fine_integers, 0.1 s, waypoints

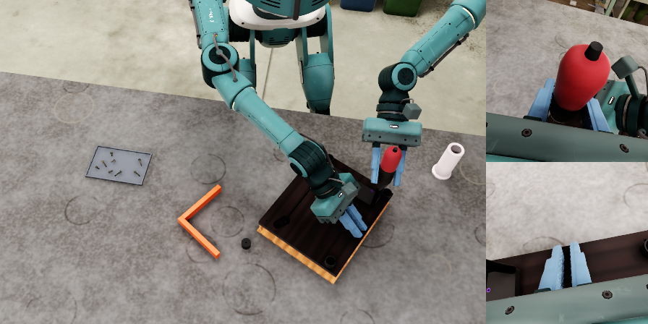R 714 66 826, 51 54 -67, 74 -68 1, 11. L 667 107 958, 83 -20 -52, -25 -97 -2, 34. Base. Camera 1154 -239 1830, -54 6 -84, 10 100 0
71365,6632,82570,-23867,-10544,-10771,1077,66674,10683,95805,26316,-3474,14802,3369,0,0,0

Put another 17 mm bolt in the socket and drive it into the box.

71313,6573,82024,-23977,-10601,-10629,1078,66797,10760,95799,26243,-3393,14621,959,-6,-14,-4
